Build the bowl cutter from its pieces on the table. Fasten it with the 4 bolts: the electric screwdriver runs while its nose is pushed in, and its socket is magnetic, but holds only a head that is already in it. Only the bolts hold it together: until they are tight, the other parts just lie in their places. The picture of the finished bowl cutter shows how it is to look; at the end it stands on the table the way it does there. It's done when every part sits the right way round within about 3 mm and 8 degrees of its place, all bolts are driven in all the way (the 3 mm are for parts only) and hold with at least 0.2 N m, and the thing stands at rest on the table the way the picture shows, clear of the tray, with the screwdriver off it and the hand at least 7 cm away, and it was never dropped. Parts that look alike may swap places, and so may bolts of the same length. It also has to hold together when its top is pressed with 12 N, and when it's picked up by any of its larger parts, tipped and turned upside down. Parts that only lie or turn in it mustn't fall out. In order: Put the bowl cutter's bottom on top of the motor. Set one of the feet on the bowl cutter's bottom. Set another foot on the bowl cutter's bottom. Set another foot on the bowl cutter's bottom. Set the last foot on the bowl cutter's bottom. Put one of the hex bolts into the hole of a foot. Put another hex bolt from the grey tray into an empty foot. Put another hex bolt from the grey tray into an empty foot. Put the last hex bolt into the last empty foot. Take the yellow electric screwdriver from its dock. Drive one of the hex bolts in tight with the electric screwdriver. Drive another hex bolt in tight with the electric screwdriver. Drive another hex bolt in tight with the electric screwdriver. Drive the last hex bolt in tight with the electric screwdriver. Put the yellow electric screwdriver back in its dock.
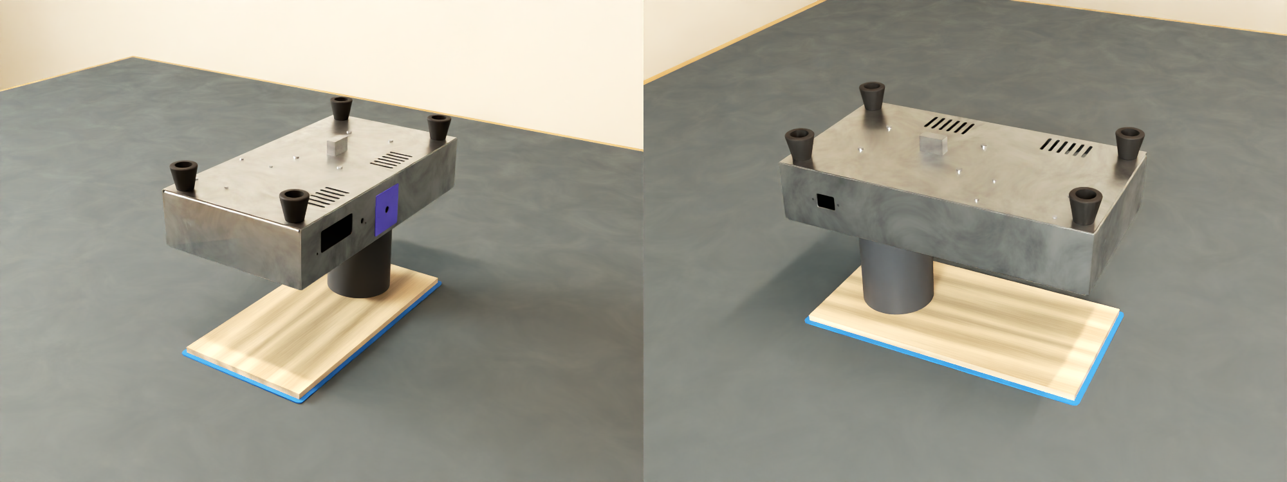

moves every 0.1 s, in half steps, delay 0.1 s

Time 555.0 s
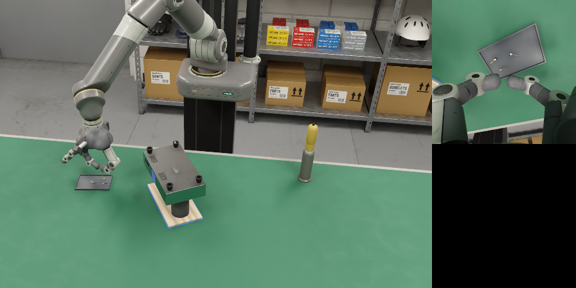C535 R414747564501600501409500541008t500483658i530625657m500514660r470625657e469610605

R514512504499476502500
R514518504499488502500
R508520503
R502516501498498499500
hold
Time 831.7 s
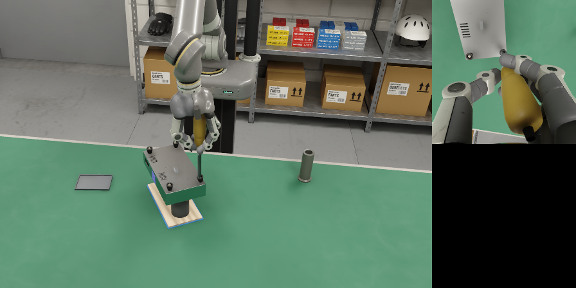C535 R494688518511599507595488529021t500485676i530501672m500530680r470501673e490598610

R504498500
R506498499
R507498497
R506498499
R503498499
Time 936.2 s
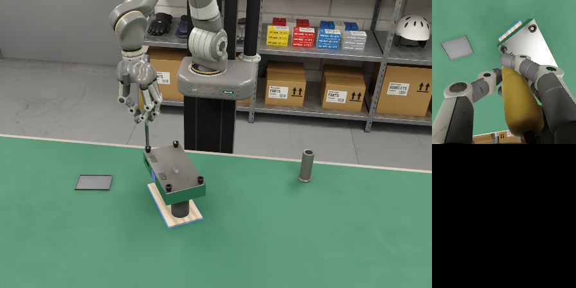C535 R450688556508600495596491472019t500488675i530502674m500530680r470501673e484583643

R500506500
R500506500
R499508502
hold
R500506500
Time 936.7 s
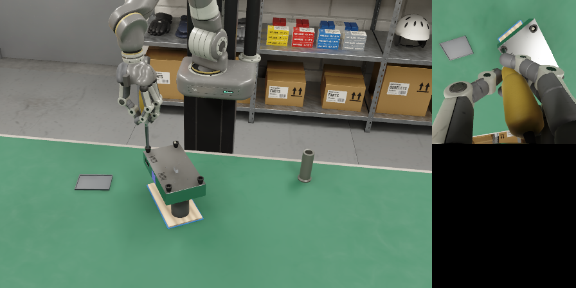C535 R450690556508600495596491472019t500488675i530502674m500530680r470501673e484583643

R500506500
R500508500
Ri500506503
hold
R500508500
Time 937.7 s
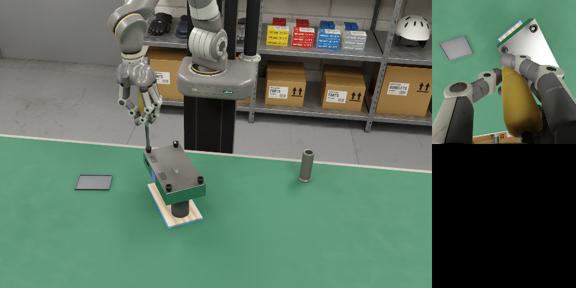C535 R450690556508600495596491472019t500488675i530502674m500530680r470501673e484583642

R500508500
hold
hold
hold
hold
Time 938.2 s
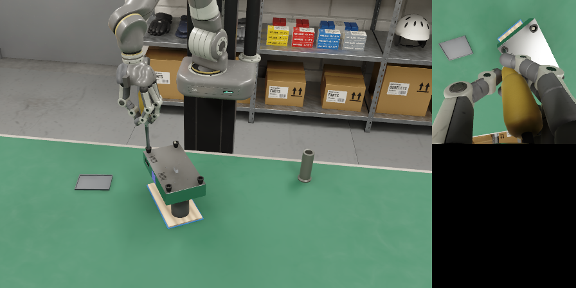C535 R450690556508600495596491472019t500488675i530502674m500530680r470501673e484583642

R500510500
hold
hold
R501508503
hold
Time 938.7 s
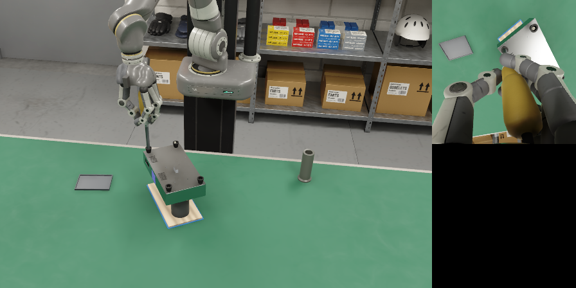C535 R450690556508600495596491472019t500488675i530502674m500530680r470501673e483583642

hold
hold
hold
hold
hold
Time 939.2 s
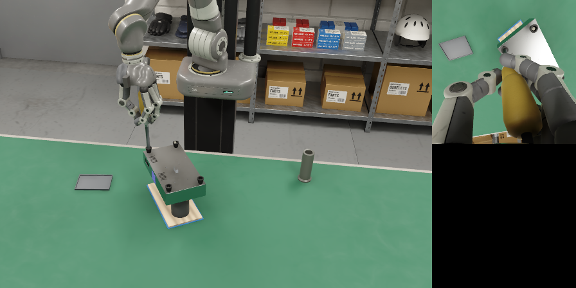C535 R450690556508600495596491472019t500488675i530502674m500530680r470501673e484583642

hold
hold
hold
hold
hold
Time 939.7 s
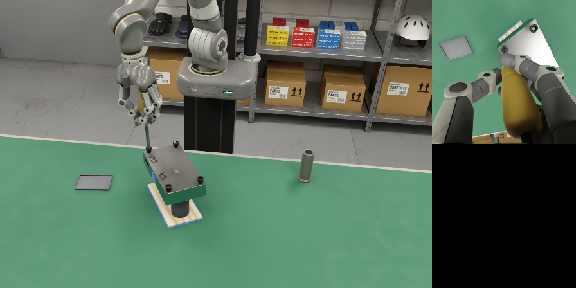C535 R450690556508600495596491472019t500488675i530502674m500530679r470501673e484583642

hold
hold
hold
hold
hold
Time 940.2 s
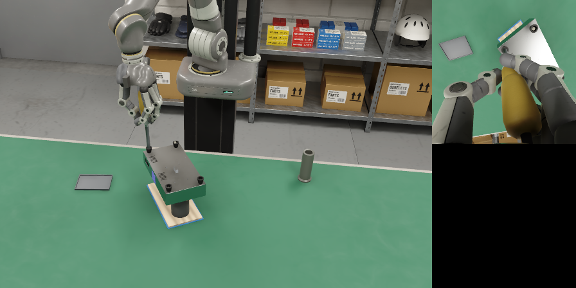C535 R450690556508600495596491472019t500488675i530502674m500530679r470501673e484583642

hold
hold
hold
hold
R500506500
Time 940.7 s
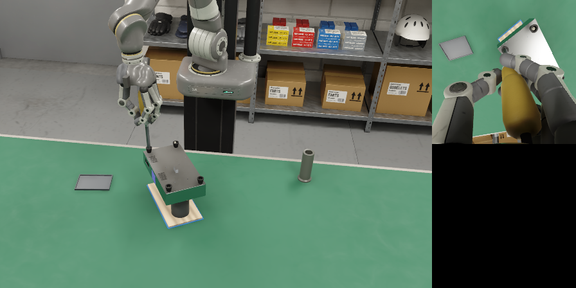C535 R450690556508600495596491472019t500488675i530502674m500530679r470501673e484583642

R500504500
R499502502
R501500503
R502498501
R500496500i500505502
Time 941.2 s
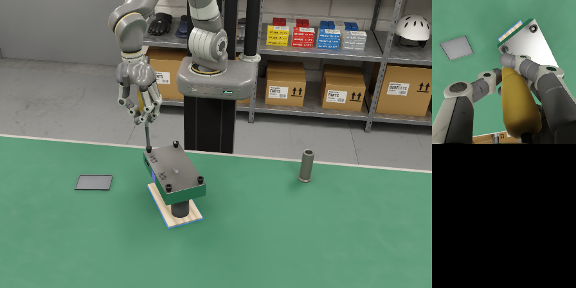C535 R450689556508600495596491472019t500488675i530502674m500530680r470501673e484583643

R500494500
R500492500
hold
R500496500
hold
hold
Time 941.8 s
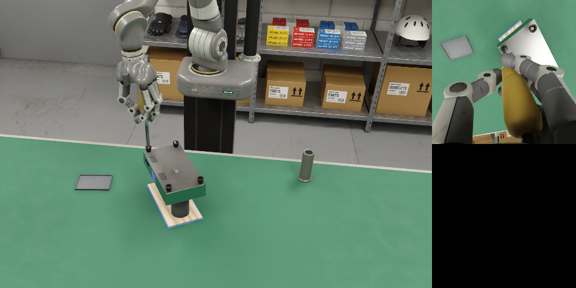C535 R450688556508600495596491472019t500488675i530502674m500530680r470501673e484583643

R497498501
hold
R497498501
hold
hold
hold
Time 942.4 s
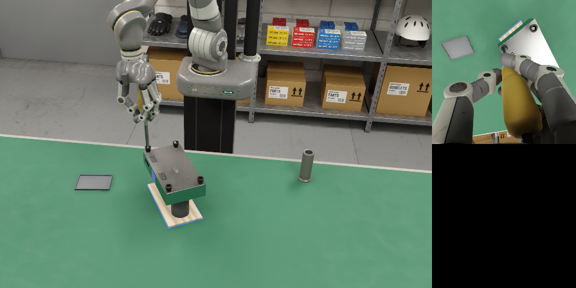C535 R449688556508600495596491472019t500488675i530502674m500530680r470501673e484583643

hold
hold
hold
hold
hold
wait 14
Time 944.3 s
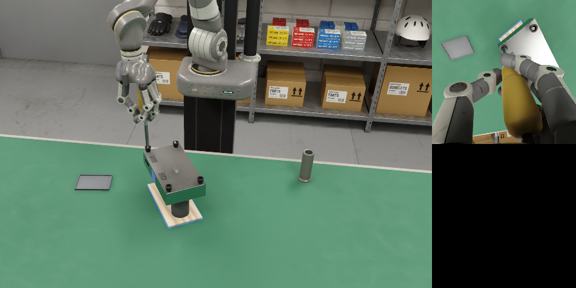C535 R449688556508600495596491472019t500488675i530502674m500530680r470501673e484583643

hold
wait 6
R498498499
hold
R499498497
hold
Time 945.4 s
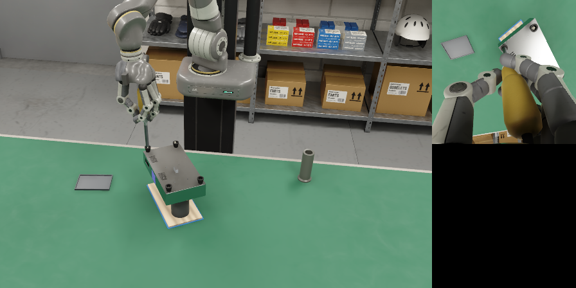C535 R449688556508600495596491472019t500488675i530502674m500530680r470501673e484583643

R499498497
hold
hold
hold
hold
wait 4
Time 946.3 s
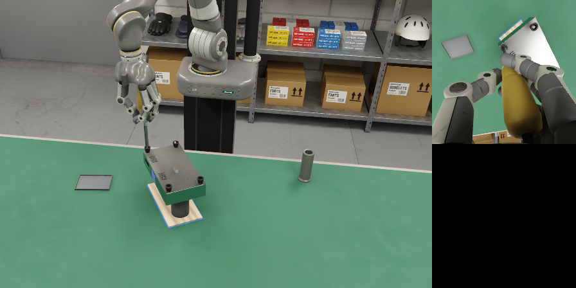C535 R449688555508600495596491472019t500488675i530502674m500530680r470501673e484583642

hold
hold
hold
hold
hold
hold
hold
hold
hold
hold
hold
hold
hold
hold
hold
hold
hold
hold
hold
hold
hold
R502498501
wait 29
R501498498i500504502
hold
hold
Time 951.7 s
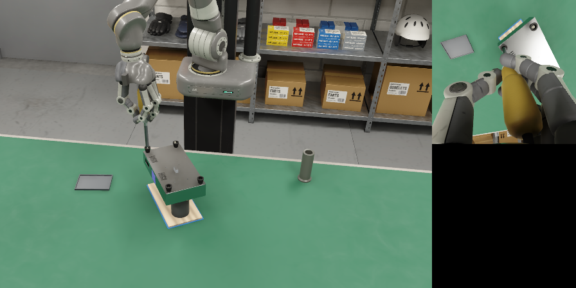C535 R449688555508600495596491472019t500488675i530502674m500530680r470501673e484583642

hold
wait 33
R501502498
R501506498
R502508501
R501508503
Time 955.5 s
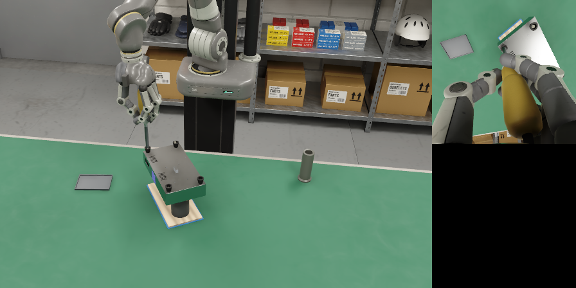C535 R449689555508600495596491472019t500488675i530502674m500530680r470501673e483583642

R500506500
R500508500
hold
hold
R500508500
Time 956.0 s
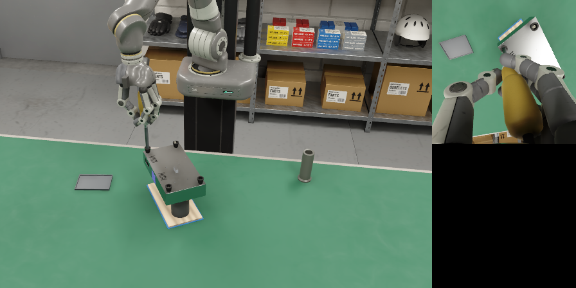C535 R449690555508600495596491472019t500488675i530502674m500530680r470501673e483583642

hold
hold
R502508501
hold
hold
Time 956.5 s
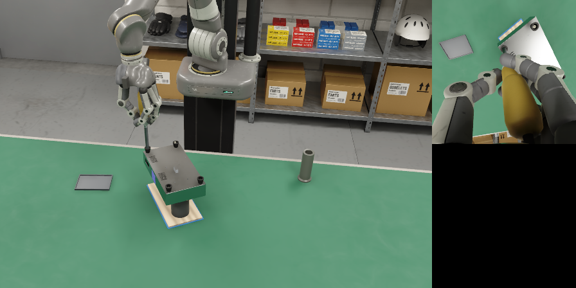C535 R449691555508600495596491472019t500488675i530502674m500530680r470501673e483583641

R502508501
R500510500
hold
hold
hold
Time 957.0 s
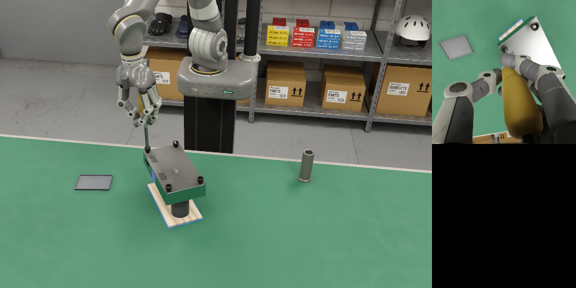C535 R449691555508600495596491472019t500488675i530502674m500530680r470501673e483584641

R502508501
R502510501
hold
hold
hold
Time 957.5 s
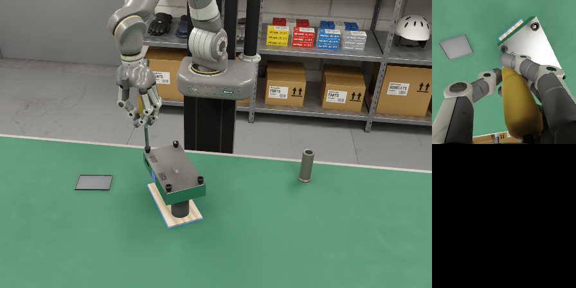C535 R449691555508600495596491472019t500488675i530502674m500530680r470501673e483584641

hold
hold
hold
hold
hold
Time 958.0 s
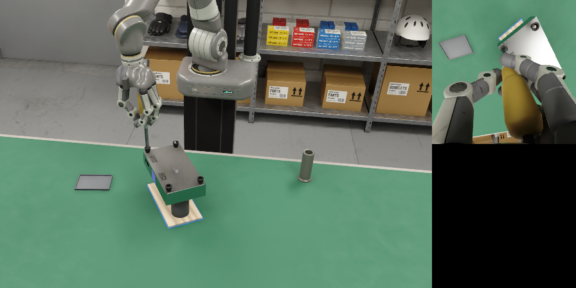C535 R449691555508600495596491472019t500488675i530502674m500530680r470501673e483584641

hold
hold
hold
R501508503
R501510503
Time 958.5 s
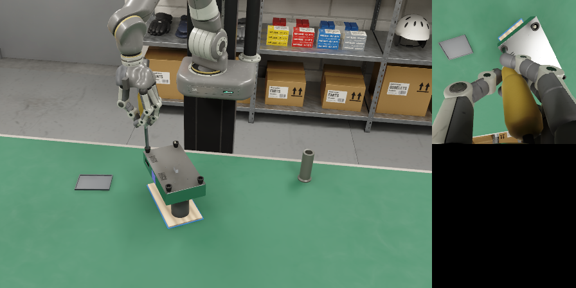C535 R449691555508600495596491472019t500488675i530502674m500530680r470501673e483584641

hold
hold
hold
hold
R500510500
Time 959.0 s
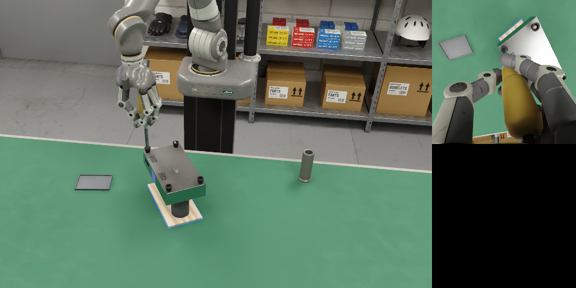C535 R449692555508600495596491472019t500488675i530502674m500530680r470501673e483584641

hold
hold
R502508501
hold
R502510501
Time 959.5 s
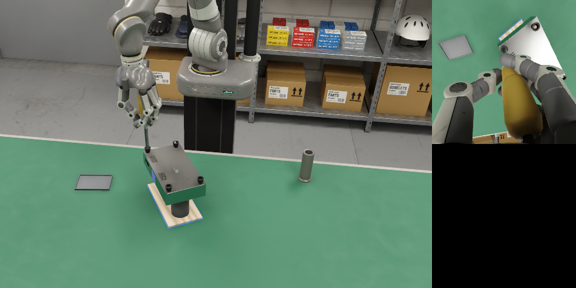C535 R449692555508600495596491472019t500488675i530502674m500530680r470501673e483584641

hold
hold
hold
R500510500
hold
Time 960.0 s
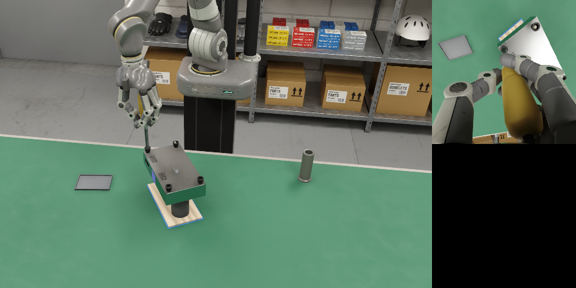C535 R449692555508600495596491472019t500488675i530502674m500530680r470501673e483584641

hold
hold
R502510501
hold
hold
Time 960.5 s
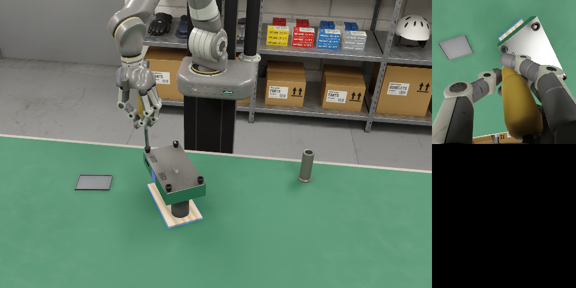C535 R449692555508600495596491472019t500488675i530502674m500530679r470501673e483584641

hold
hold
R501510503
hold
Ri500506503
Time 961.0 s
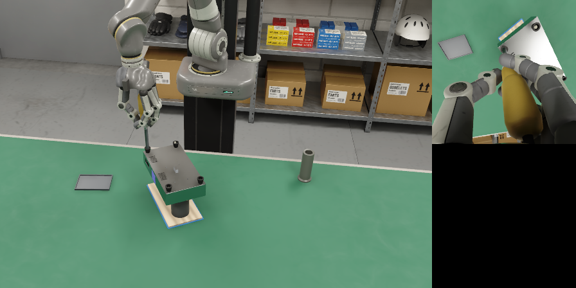C535 R449693555508600495596491473019t500488675i530501673m500530679r470501673e483584641

R500510500
hold
hold
hold
hold
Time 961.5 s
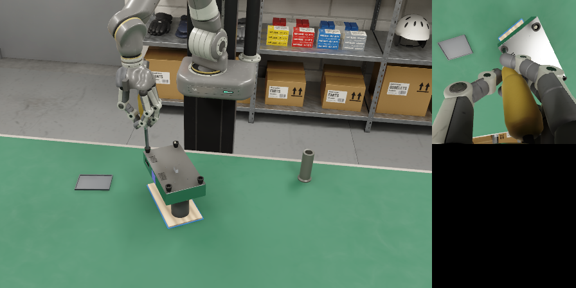C535 R449693555508600495596491472019t500488675i530502674m500530679r470501673e483584641

hold
hold
hold
hold
Ri500504502
